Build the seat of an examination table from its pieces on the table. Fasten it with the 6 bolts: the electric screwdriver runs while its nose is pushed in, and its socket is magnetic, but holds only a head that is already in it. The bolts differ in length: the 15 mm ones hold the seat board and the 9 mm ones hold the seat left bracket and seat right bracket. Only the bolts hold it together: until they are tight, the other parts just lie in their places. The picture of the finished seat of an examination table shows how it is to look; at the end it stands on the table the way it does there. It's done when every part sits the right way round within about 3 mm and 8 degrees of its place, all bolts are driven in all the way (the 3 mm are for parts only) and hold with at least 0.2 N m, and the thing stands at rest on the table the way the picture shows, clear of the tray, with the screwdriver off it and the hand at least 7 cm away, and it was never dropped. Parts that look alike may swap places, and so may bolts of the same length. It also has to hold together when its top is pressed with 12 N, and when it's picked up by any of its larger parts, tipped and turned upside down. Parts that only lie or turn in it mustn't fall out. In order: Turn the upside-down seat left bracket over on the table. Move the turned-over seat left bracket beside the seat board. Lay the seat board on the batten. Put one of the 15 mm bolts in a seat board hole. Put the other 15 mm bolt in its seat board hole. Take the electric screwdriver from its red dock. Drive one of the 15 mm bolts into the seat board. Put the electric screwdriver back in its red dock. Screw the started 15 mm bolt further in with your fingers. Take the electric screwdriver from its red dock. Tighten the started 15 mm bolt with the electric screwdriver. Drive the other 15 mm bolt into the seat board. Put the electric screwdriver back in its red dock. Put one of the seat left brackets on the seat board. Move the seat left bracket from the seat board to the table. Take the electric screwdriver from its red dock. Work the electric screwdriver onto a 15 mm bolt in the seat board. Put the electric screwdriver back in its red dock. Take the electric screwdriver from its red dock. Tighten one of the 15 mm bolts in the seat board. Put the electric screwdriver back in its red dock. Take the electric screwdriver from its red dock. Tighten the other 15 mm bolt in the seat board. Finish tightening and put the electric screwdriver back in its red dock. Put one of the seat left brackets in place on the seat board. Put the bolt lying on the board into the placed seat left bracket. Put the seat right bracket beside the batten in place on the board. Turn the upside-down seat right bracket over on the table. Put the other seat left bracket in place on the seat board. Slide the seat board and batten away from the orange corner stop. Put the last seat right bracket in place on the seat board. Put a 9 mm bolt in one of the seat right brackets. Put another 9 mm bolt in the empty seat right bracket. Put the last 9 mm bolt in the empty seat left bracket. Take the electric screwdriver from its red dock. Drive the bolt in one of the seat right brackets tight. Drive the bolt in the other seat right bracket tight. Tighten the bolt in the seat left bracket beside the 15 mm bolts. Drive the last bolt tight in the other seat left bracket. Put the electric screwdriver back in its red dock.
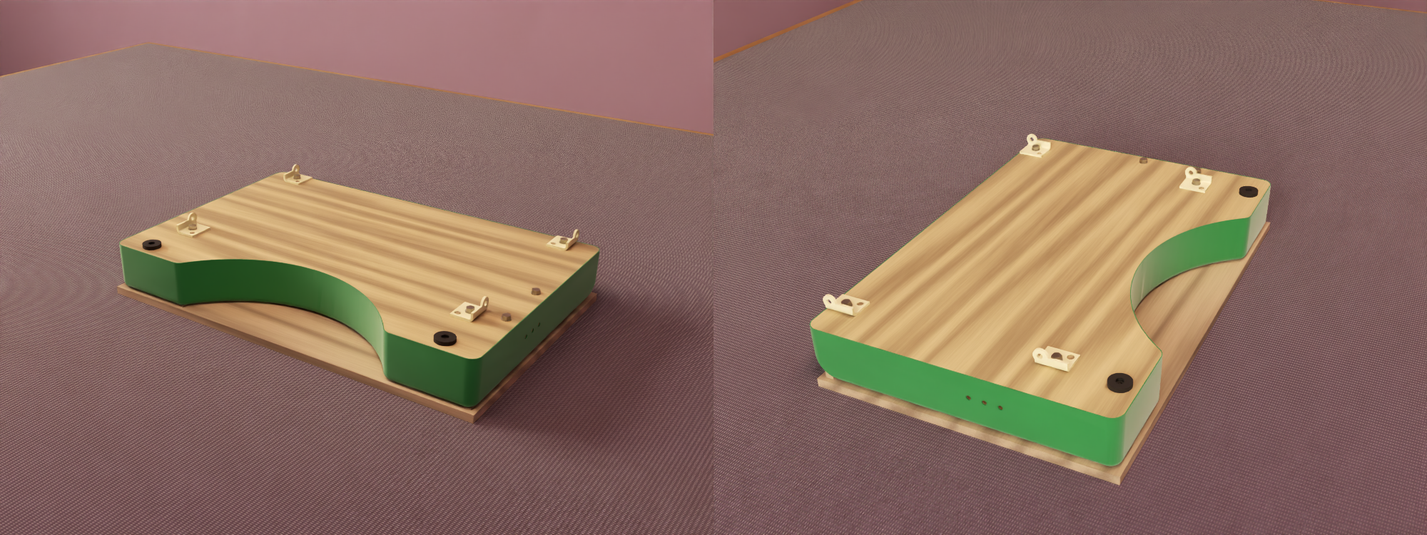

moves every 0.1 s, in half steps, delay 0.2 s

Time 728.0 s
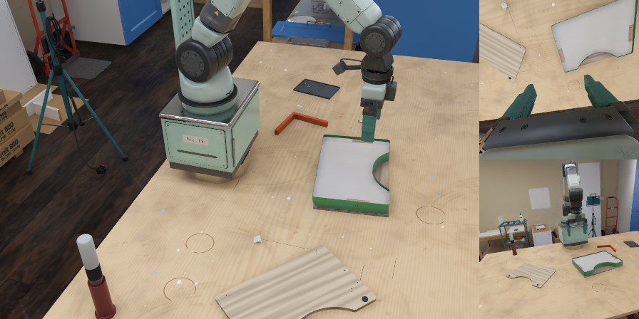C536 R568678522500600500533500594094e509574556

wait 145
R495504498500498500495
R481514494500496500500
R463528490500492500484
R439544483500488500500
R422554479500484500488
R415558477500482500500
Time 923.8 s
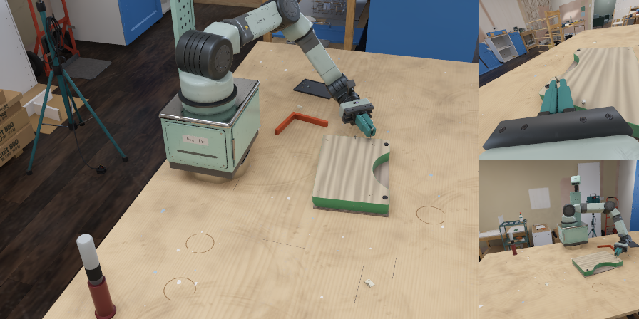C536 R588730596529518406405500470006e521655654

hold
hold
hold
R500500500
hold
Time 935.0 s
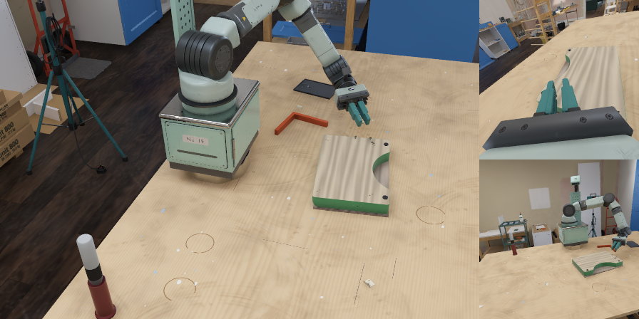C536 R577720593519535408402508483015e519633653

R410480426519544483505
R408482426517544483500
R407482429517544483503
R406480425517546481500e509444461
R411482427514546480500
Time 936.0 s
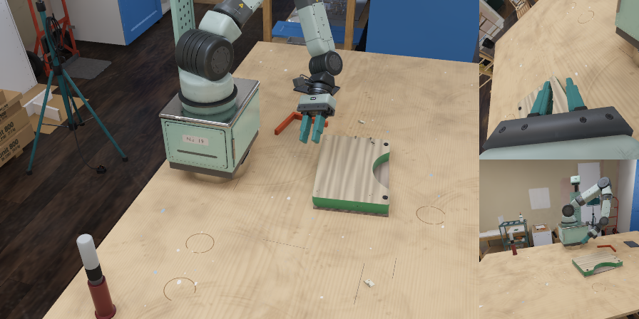C536 R532710556470563429428534560028e525603632

R427478418507548478503
R435478413507548478500
R440478407505550477503
R445480411503548478500
R439480411503548480500
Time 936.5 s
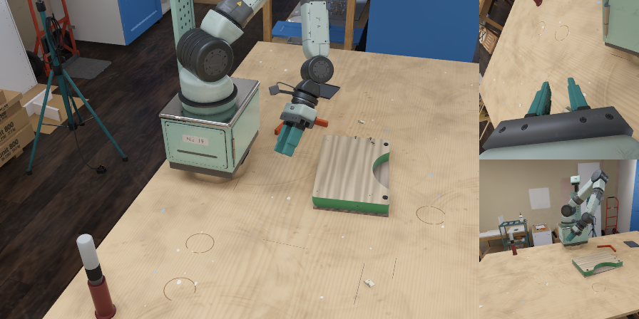C536 R514705534457575450468539586037e531592606

R434480415503548480500
R427480424502544480505
R419480433500544481500
R411480440498542484500
R403482441498542484500
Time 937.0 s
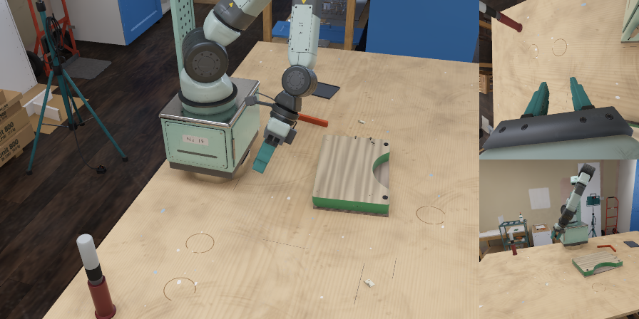C536 R496700513455584470513539591042e526582575

R401482442498544484504
R402482443498546482500
R405480447498548482503
R406480448496550482500
R407480446496552482503e428494434
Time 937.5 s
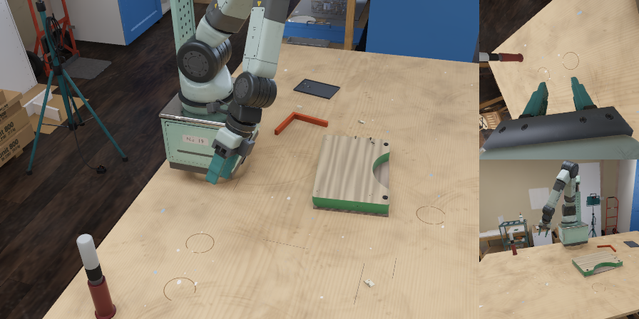C536 R470695499461591487554534577049e508575551

R411482445496552482500
R413480439495554480500
R419480437494552483500
R421478432494552483500
R419478427494554483500
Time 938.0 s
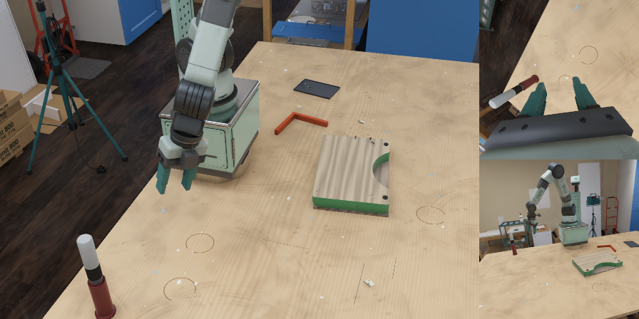C536 R448690484473596499587525542052e490575535

R424478427492552484500
R422478428492552484500
R423476425492552484500
R424476423492552484500
R431480429493548486500
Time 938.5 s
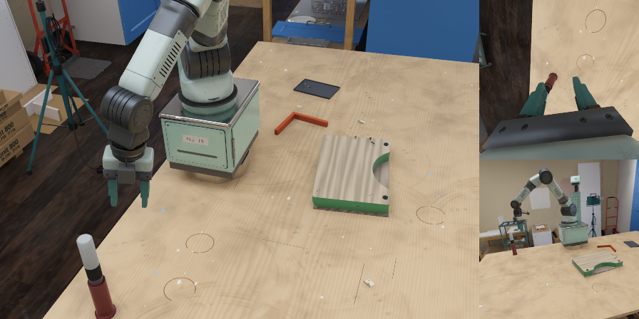C536 R427684465489599503599512495052e476583519

R432484433493546486500
R448496448494534489500
R468512469496520495500
R489520487497508499500
hold
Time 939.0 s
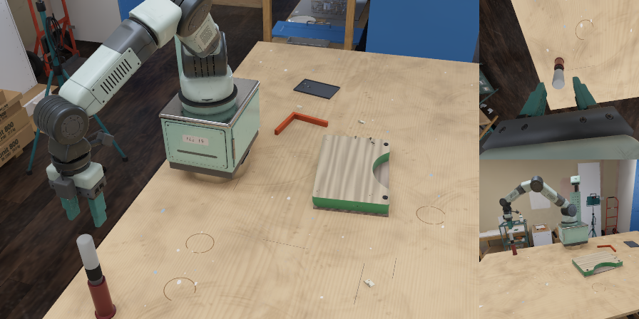C536 R413681451499600500592501462052e463594508

hold
R500500500500500500500
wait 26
R497502499500500500496
R496518495
R492538490
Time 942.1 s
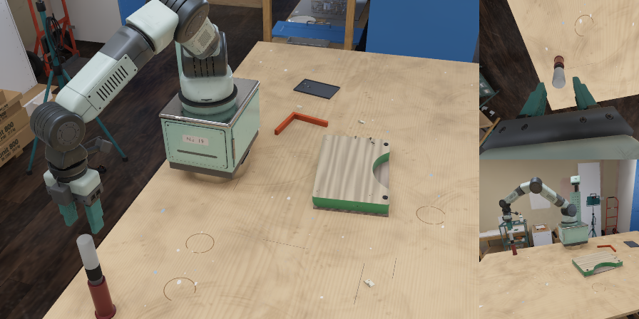C536 R412683450500600499592500461052e463595508

R492558490e495536474
R495572493
R499578498
R501576502
R503564501
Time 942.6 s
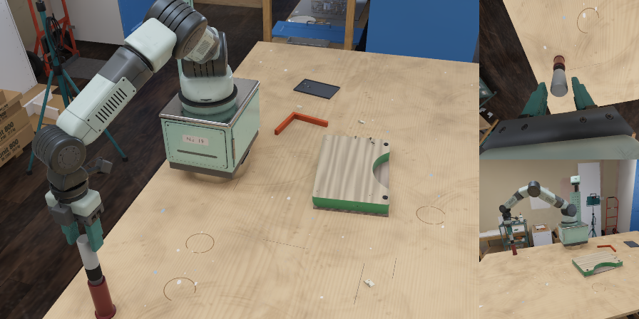C536 R411698448500600500592500461048e461603502

R503546501
R502524499
hold
R500500500
R500498500500500500460
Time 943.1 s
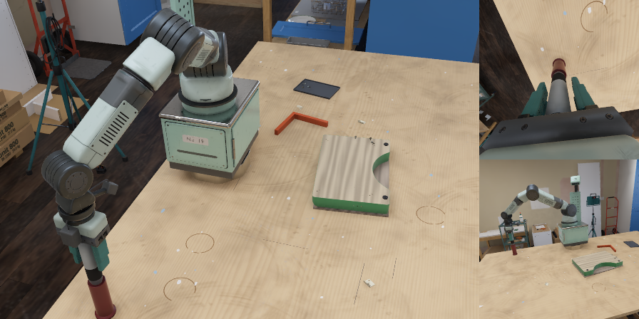C536 R411708449500600500592500461048e460608499

R500498500500500500460
R500500500500500500460
hold
R500500500
R500500500500500500460
R500500500500500500467
hold
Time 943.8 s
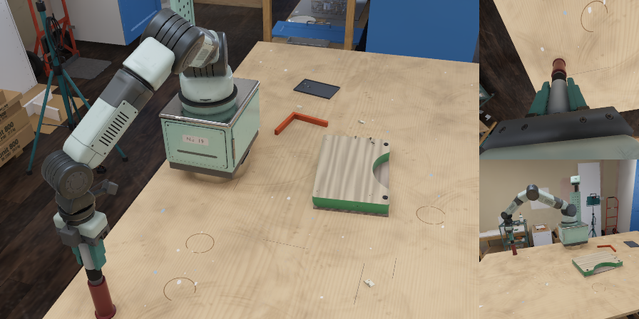C536 R411708449499600500592500461032e460608500

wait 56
R500488500
R501466502
R500436500
R499406496
R501388496
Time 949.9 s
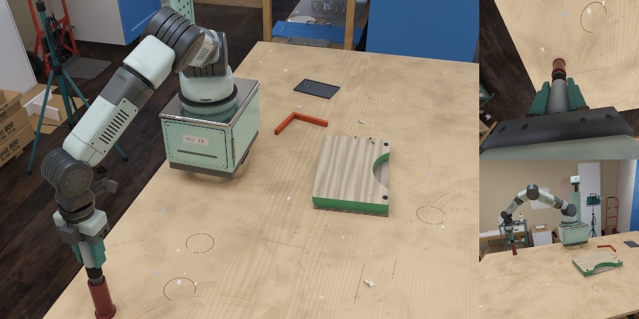C536 R411704449500600500592500461032e461605501

R501380502
R519400519500498500500
R548436545500496500500
R574476565500494500500e559438558
R584494576500492500500
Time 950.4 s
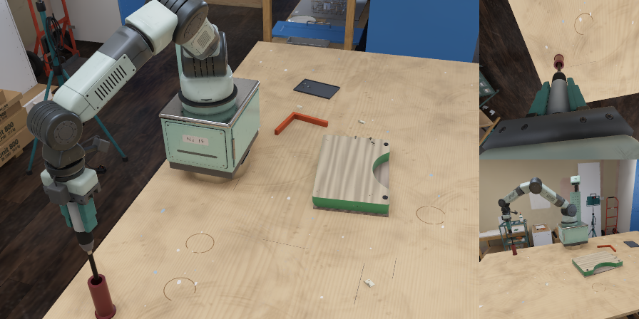C536 R414678451500600499592500461032e465591511

R587504580502492499500
R587510580502492499500
R589510579502492499500
R585508580500492500500
R585504578500492500500
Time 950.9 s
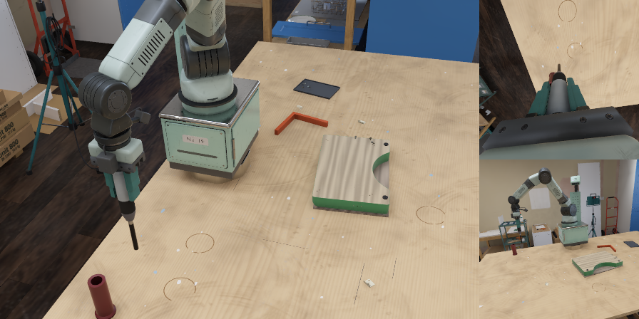C536 R435678470499600499595500468032e478577529

R587504580502492499500
R584504576502492499500
R584504576502492499500
R589504577499492498500
R592506574499492498500
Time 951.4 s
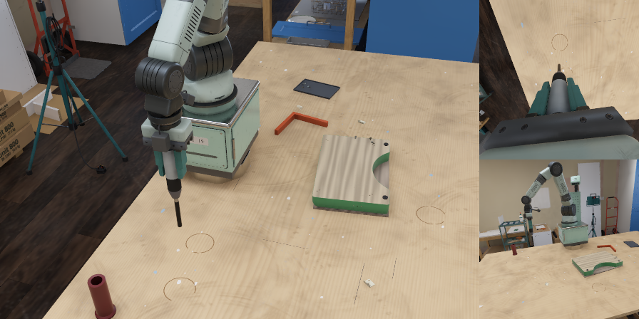C536 R457680490499600499597500474032e482567549

R594504569500492500500
R598502561502492499500
R598502555502492499500
R595506553502492499500
R596506555500492500500
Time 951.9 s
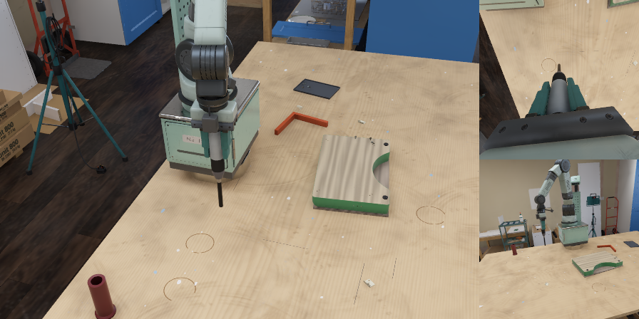C536 R482682508500600499598500481032e480563564

R598504557499492498500
R597502559499494498500
R597504564502494499500
R590504568502492499500
R587504578500492500500
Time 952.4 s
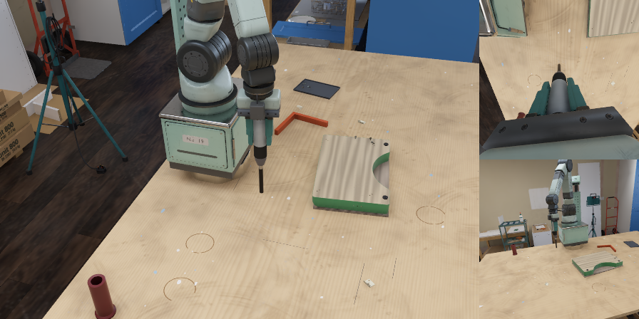C536 R507683523500600499599500488032e482562569

R582504588499492498500
R574504595501492497500
R566504598502492499500
R565504600500492500500
R566504598500492500500
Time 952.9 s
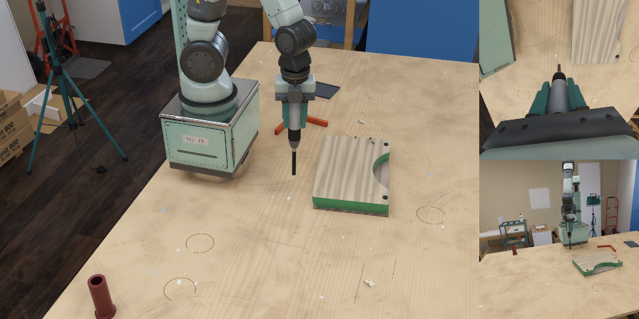C536 R528685544501600500600499495032e486563575

R572504596502492499500e540510535
R574506589502494499500
R579508585502492499500
R581508580500492500500
R588508581500492500500
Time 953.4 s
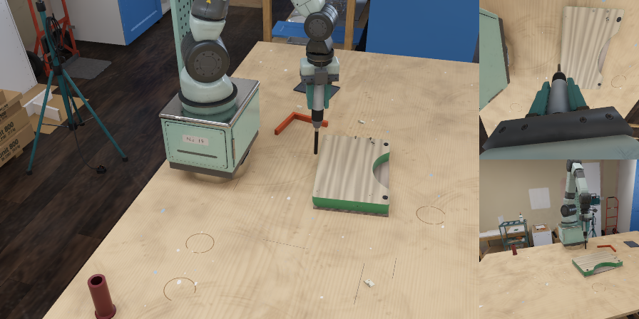C536 R545687568500600500600500501032e497565583

R587508578499492498500
R586506576501492497500
R580506570502492499500
R573510563502494499500
R555518547500496500500
